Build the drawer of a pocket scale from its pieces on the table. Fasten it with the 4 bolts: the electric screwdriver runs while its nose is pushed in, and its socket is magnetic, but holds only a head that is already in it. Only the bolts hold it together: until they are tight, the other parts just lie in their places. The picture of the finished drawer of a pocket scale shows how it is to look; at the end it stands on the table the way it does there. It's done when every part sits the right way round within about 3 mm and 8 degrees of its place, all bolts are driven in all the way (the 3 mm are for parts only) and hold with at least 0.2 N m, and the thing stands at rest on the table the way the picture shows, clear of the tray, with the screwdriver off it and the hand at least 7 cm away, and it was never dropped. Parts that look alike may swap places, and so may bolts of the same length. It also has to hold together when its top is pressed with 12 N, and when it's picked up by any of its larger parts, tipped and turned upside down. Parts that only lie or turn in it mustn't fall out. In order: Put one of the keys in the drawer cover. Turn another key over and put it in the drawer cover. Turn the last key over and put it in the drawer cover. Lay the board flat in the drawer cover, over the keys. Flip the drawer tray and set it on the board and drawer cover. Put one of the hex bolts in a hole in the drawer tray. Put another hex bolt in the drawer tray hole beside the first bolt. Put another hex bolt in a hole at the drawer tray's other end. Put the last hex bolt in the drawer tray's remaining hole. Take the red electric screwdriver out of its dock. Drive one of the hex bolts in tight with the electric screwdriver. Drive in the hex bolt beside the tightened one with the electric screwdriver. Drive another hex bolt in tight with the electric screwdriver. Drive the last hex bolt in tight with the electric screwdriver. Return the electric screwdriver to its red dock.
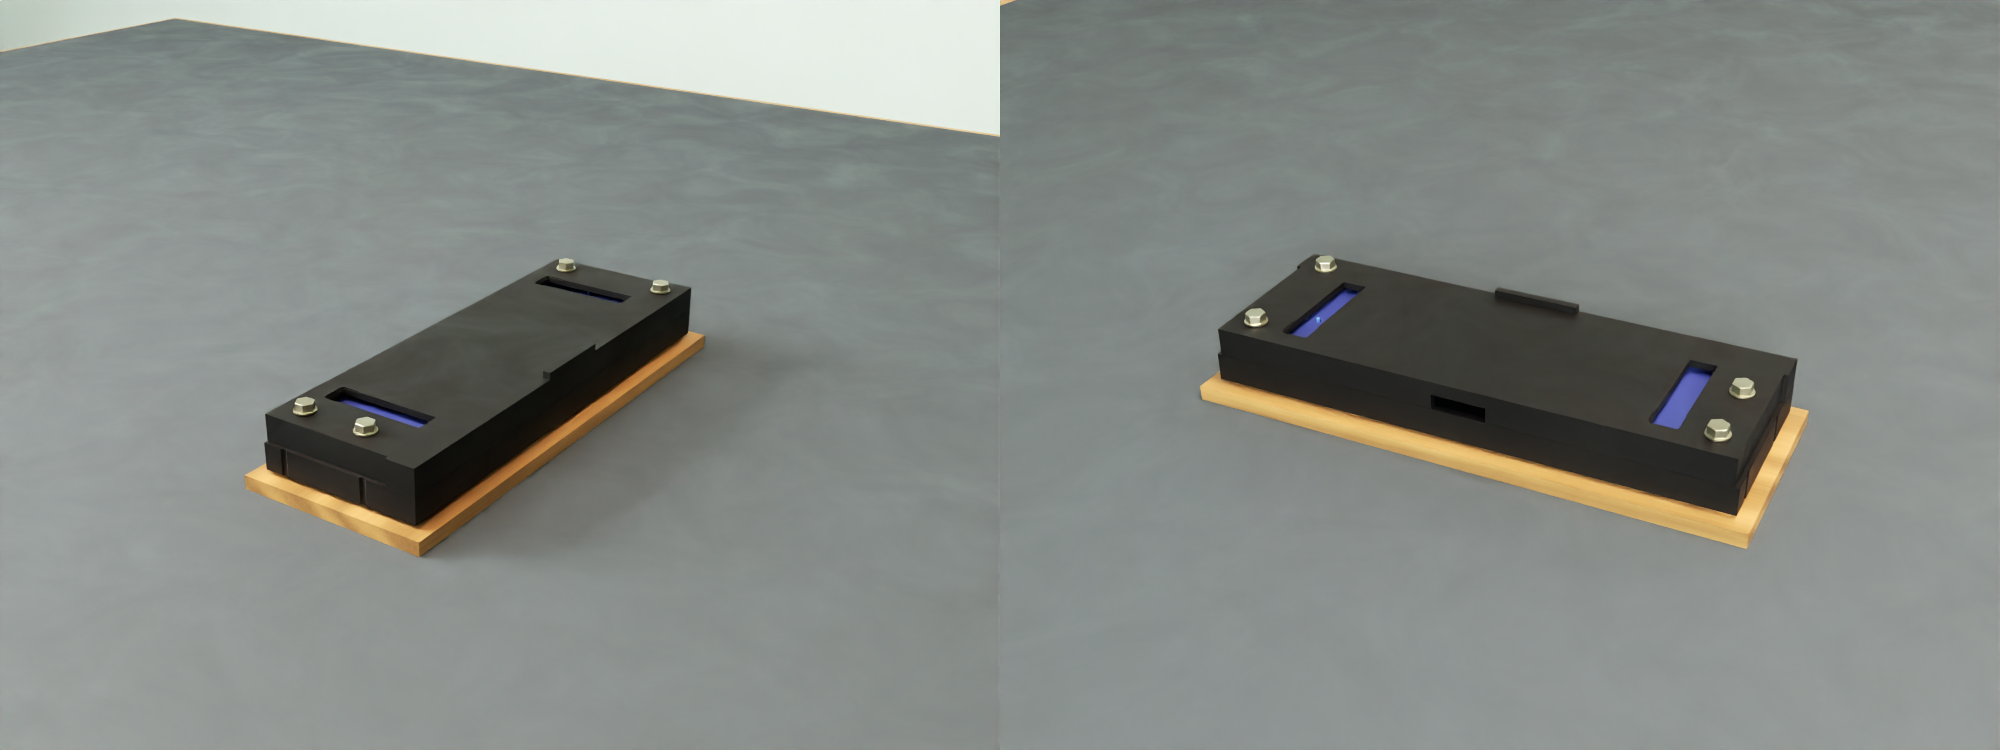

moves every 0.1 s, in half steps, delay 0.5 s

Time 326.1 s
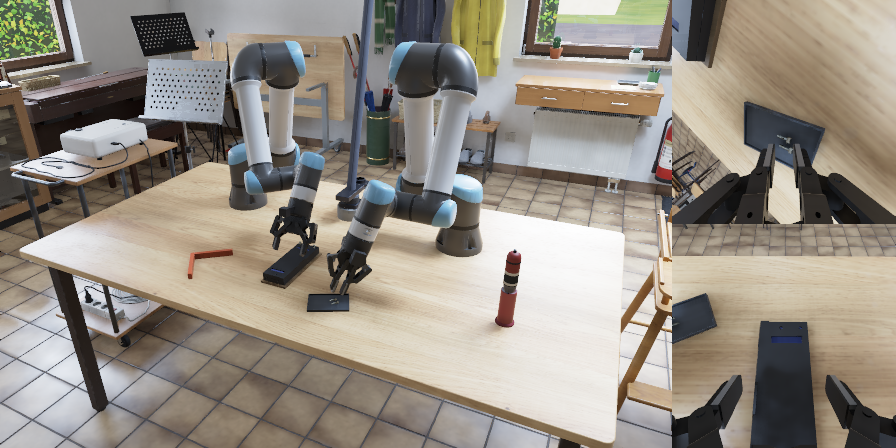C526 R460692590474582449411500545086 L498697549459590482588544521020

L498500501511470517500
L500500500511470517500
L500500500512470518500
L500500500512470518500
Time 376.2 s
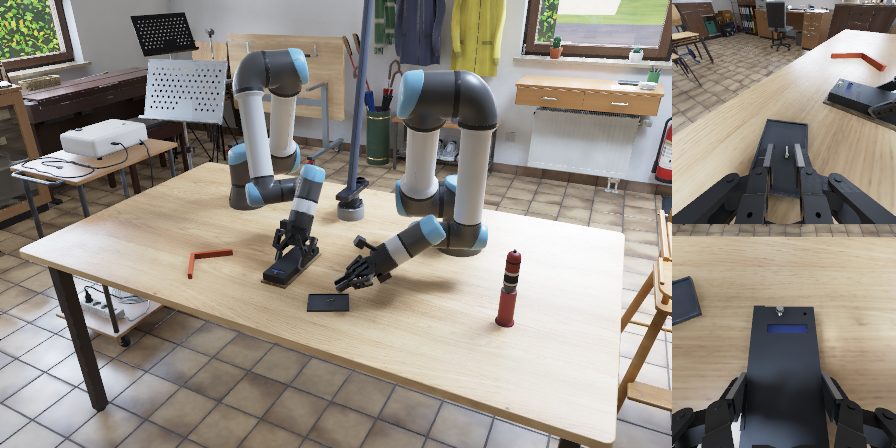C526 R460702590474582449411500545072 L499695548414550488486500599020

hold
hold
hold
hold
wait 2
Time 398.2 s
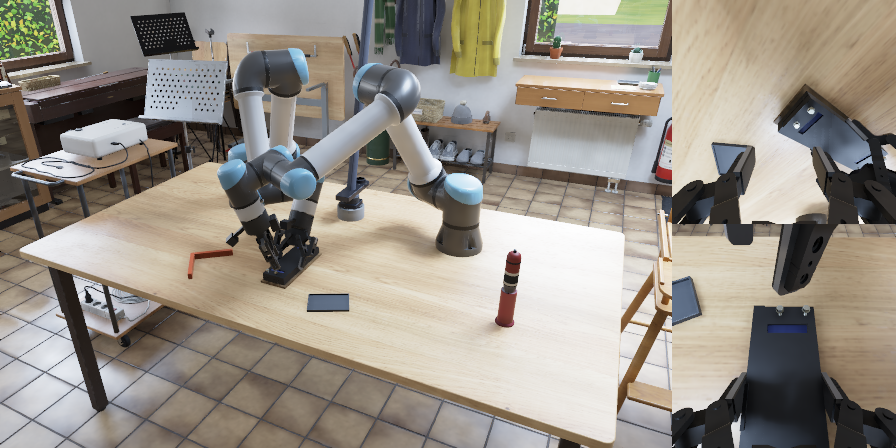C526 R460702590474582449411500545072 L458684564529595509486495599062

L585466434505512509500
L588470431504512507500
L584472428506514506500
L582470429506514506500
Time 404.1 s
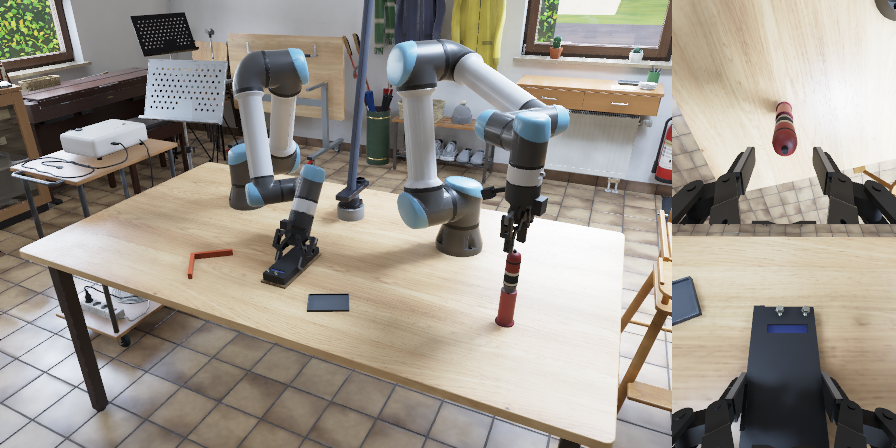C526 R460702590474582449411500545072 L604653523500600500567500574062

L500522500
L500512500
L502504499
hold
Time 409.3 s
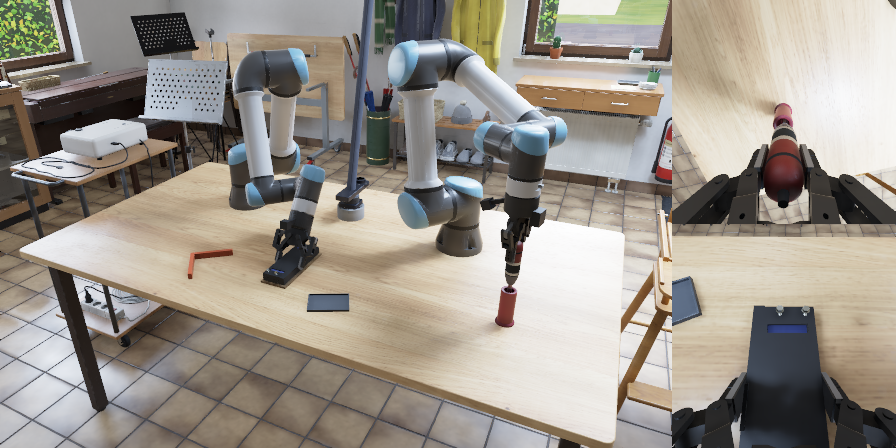C526 R460702590474582449411500545072 L604657523500600500567500574034

L434474521499510498500
L418488525500512500500
L403494527501514502500
L395502529501514502500
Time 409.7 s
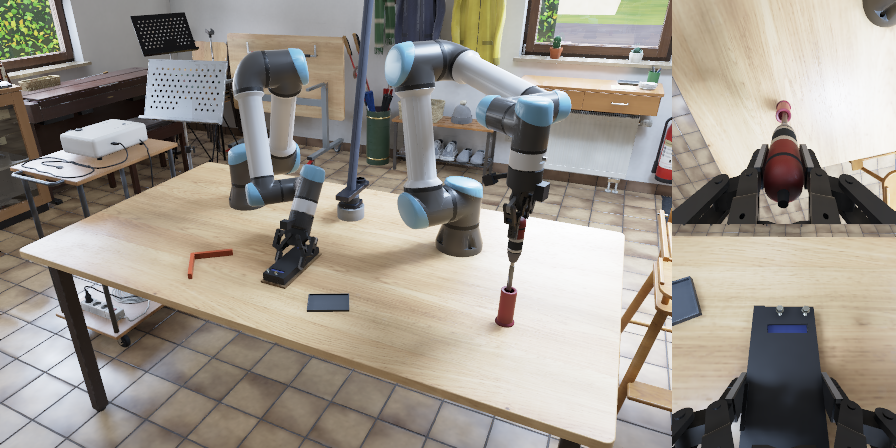C526 R460702590474582449411500545072 L602641524499600500568500573034

L393506532501516502500
L393506537501516502500
L393508537499516503500
L396508535499516503500
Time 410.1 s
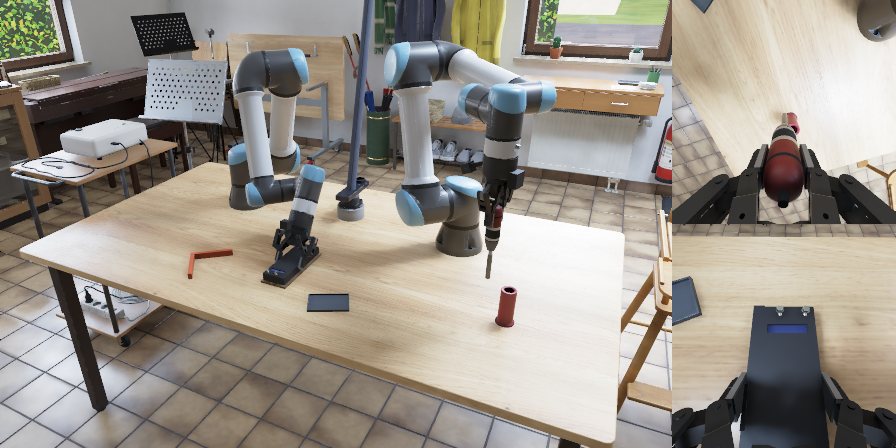C526 R460702590474582449411500545072 L585637529500600500574500567034

L396508535501516502500
L395508533501514502500
L394508531499514503500
L393508529499516503500
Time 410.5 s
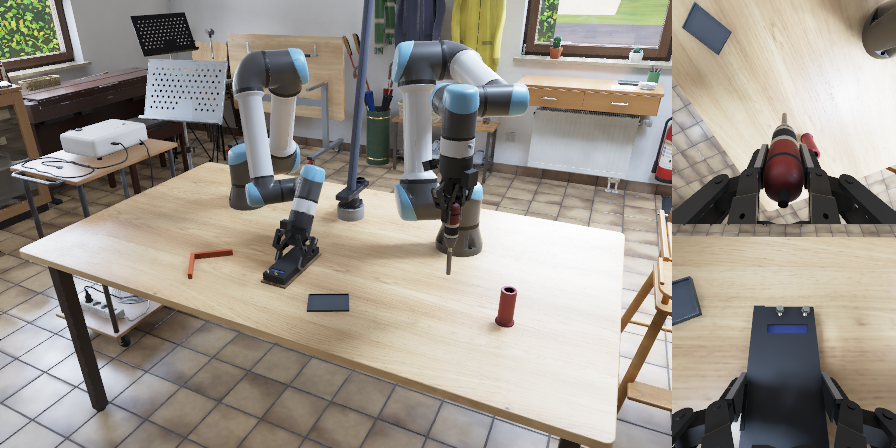C526 R460702590474582449411500545072 L562639537501600500581499558034

L394506531501516502500
L397504532501516502500
L396504530501516502500
L393506529501516502500
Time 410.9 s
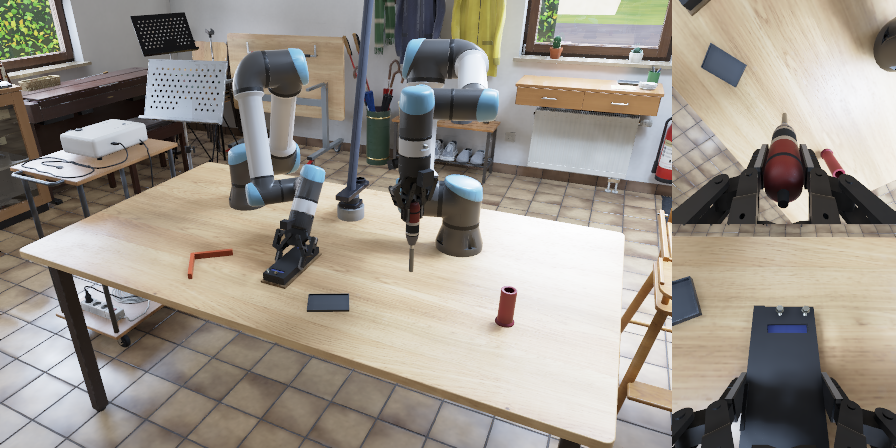C526 R460702590474582449411500545072 L542641543501600500587499550034

L397508532501516502500
L402506534499516503500
L400504533499514503500
L397506532501514502500
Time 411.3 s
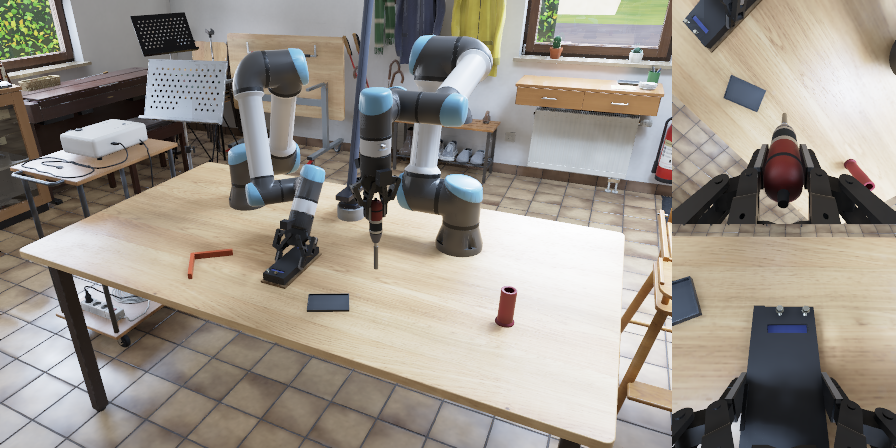C526 R460702590474582449411500545072 L517642551501600500593499538034

L397508532501516502500
L397508532501516502500
L393508532501516502500
L395508529501516502500
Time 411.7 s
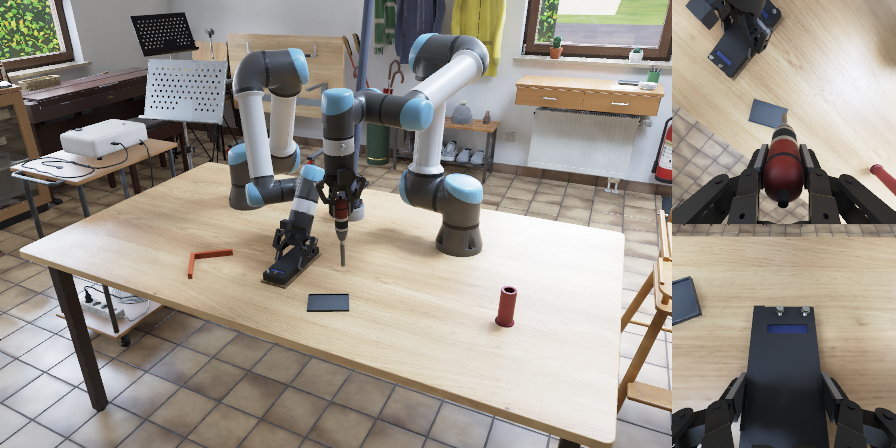C526 R460702590474582449411500545072 L495644558501600500596499527034

L405506526501514502500
L421502522499510503500
L442500515500508504500
L464500508
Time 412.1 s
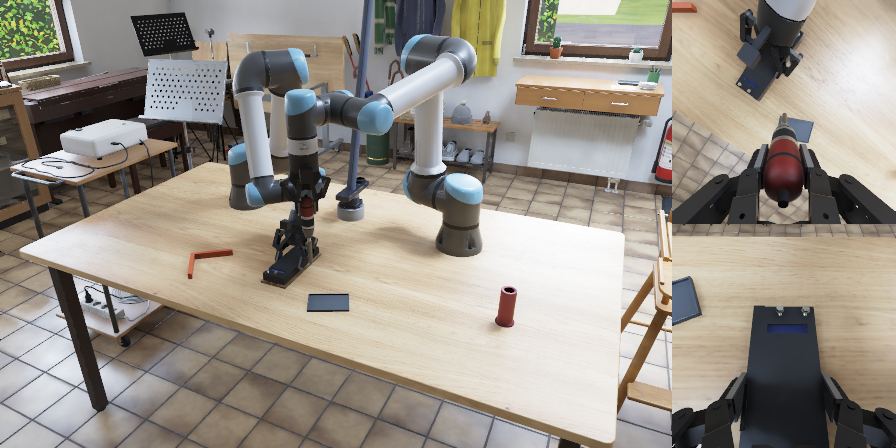C526 R460702590474582449411500545072 L472646566501600500599499515034

L481500503501502502500
hold
hold
hold
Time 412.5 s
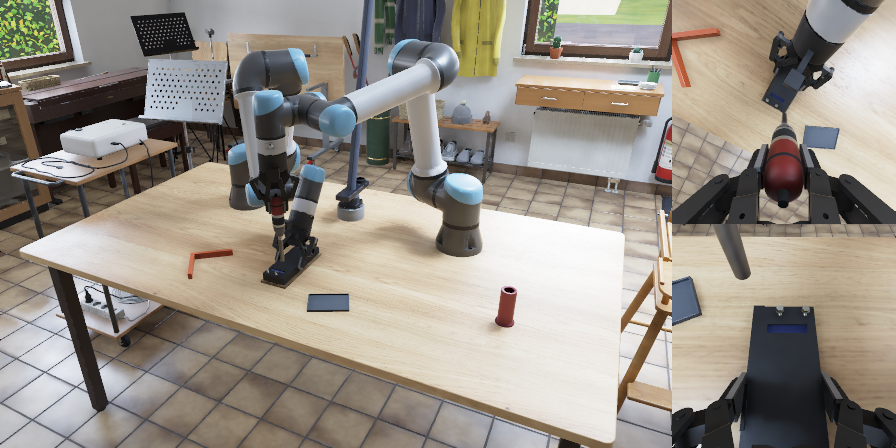C526 R460702590474582449411500545072 L456647570501600500600499507034

hold
hold
hold
L500498500
hold
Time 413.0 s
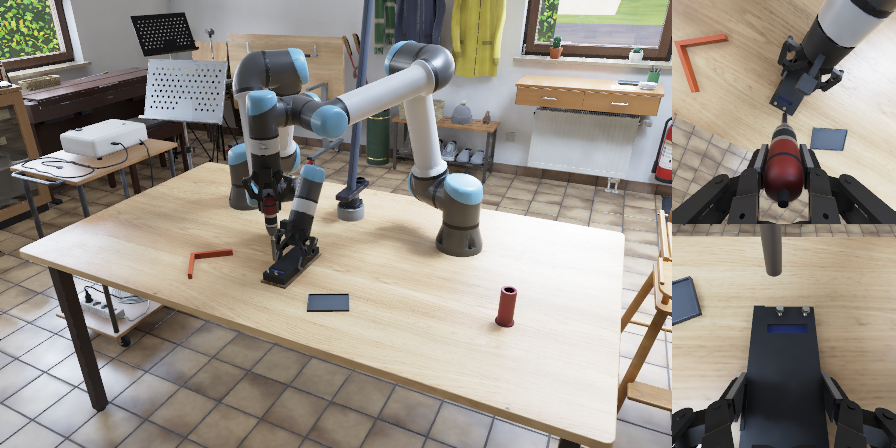C526 R460702590474582449411500545072 L452647571500600500600500505034

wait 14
L500500500
L499506503
L497512504
L497520504
L498526505
L498526505
L500520504
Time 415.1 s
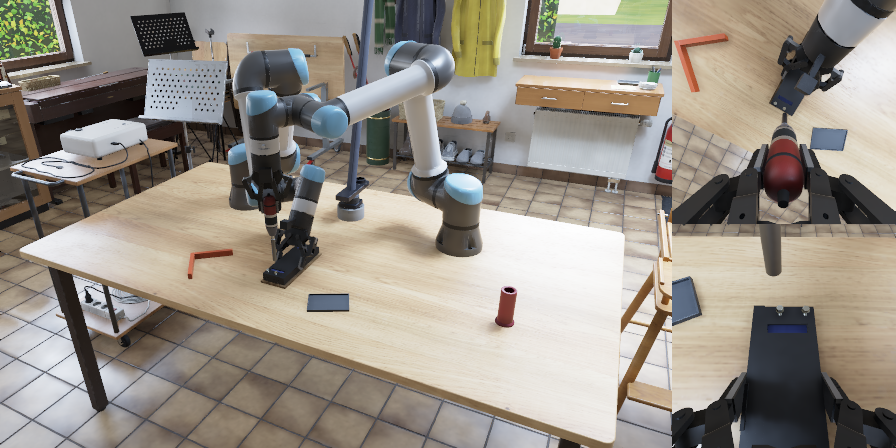C526 R460702590474582449411500545072 L453647571500600500600500505034

L502514504
L501508502
hold
L500498500
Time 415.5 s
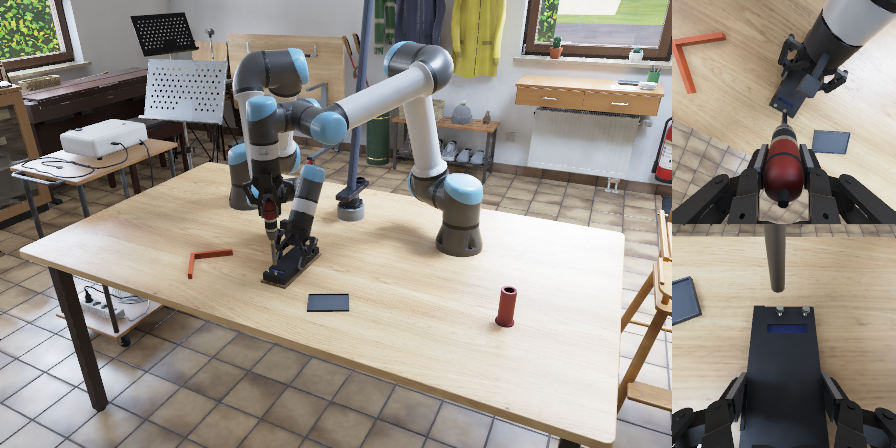C526 R460702590474582449411500545072 L452652572500600500600500505034

hold
hold
hold
hold
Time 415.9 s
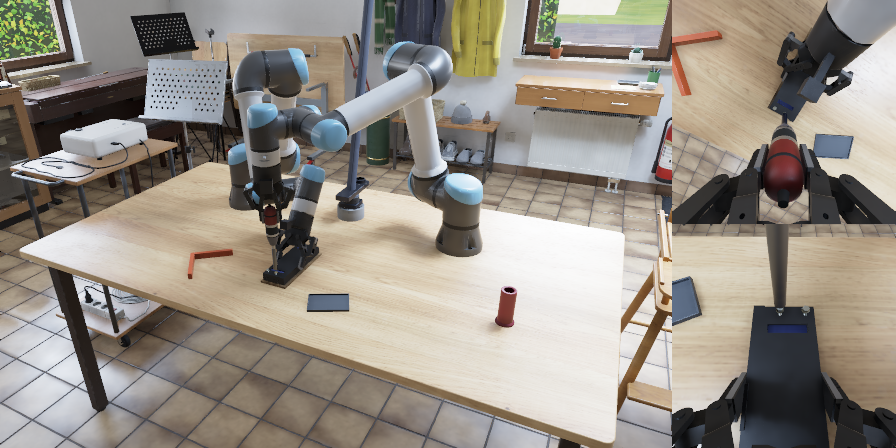C526 R460702590474582449411500545072 L452655573500600500600500505034

L500502500
L500508500
L500512500
L500512500
L500512500
L500514500
L500514500
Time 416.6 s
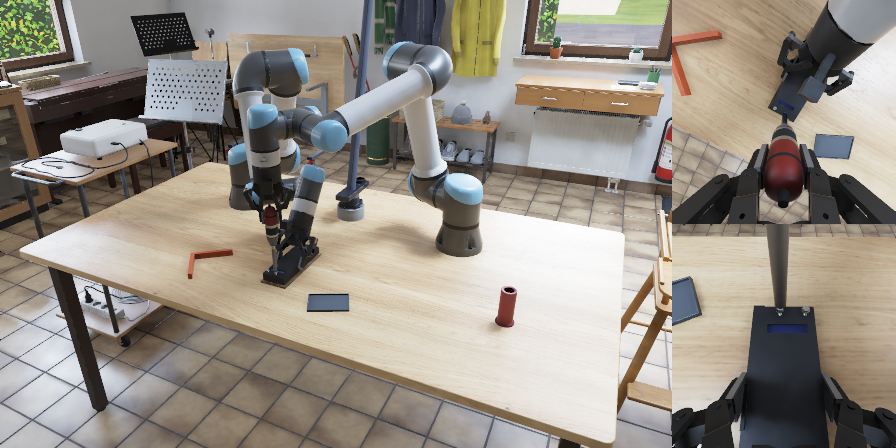C526 R460702590474582449411500545072 L452656573500600500600500505034

L500512500
L500512500
hold
L500512500
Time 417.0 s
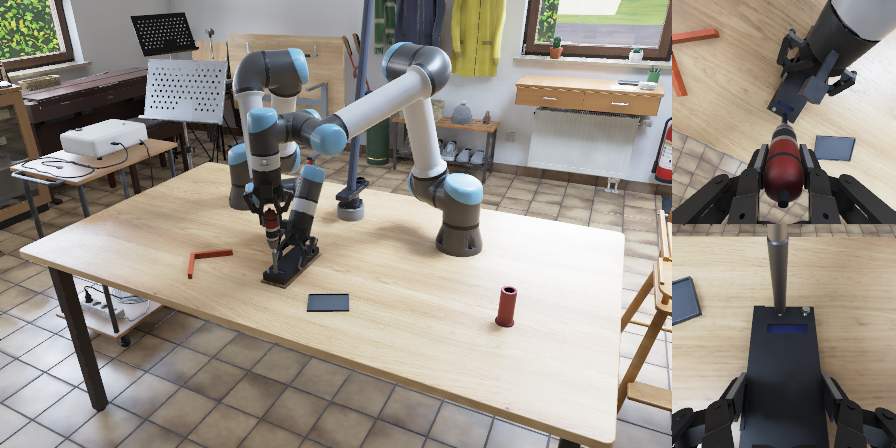C526 R460702590474582449411500545072 L452658573500600501600500505034

L500514500
hold
L500514500
hold
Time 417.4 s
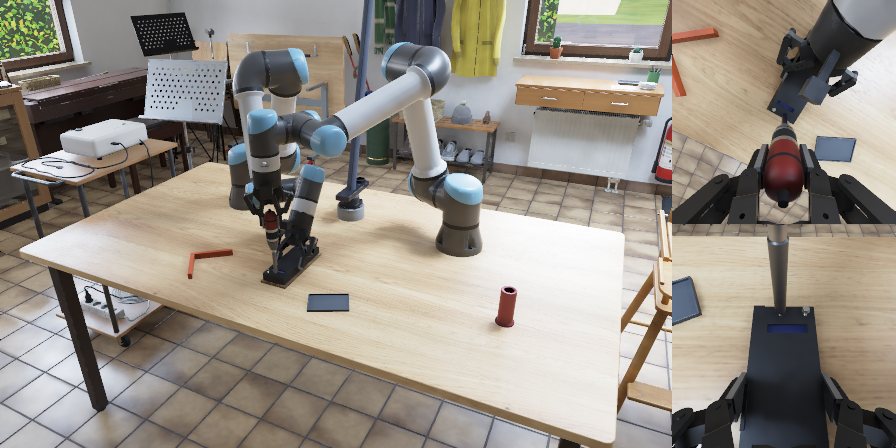C526 R460703590474582449411500545072 L452659573500600501600500506034

L500514500
hold
L500514500
hold
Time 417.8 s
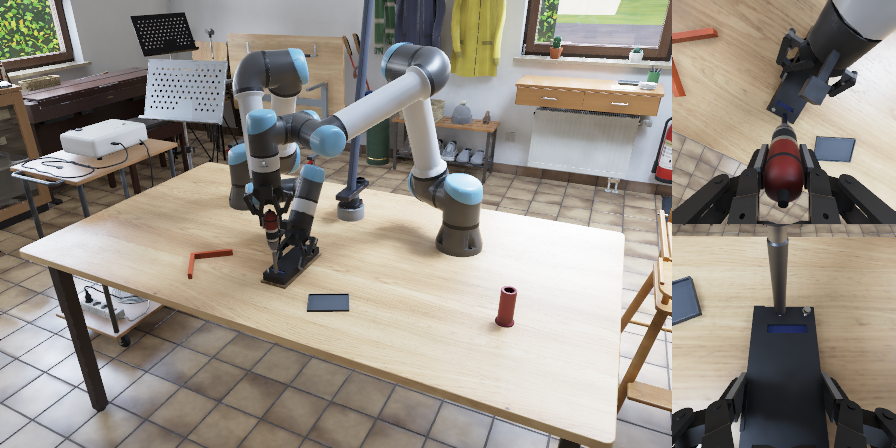C526 R460703590474582449411500545072 L452659573501600501600499505034

L500514500
hold
hold
hold
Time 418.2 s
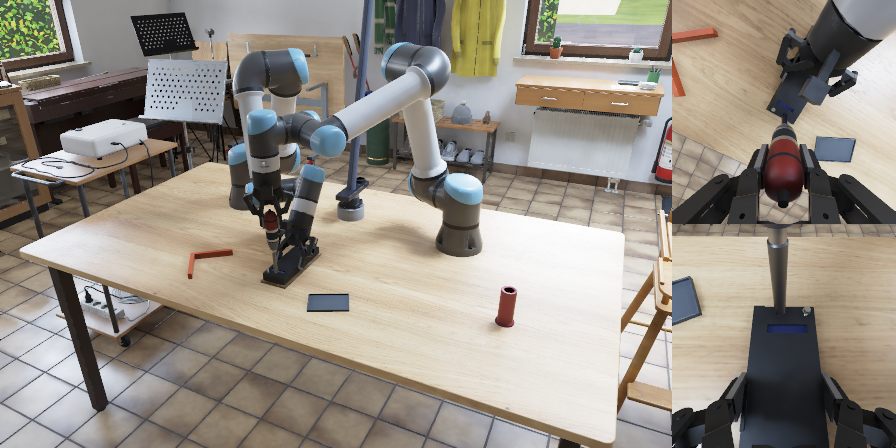C526 R460703590474582449411500545072 L452659573501600501600499506034

hold
L500514500
hold
L499514498
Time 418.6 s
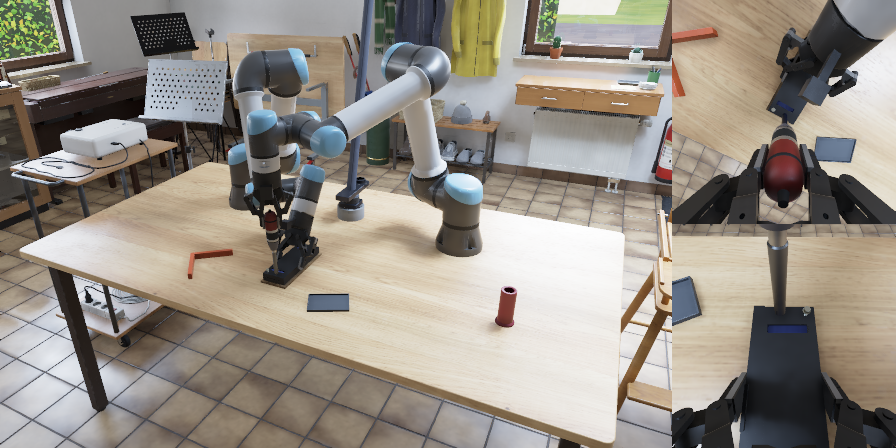C526 R460703590474582449411500545072 L452659573501600501600499506034

hold
hold
L500514500
hold
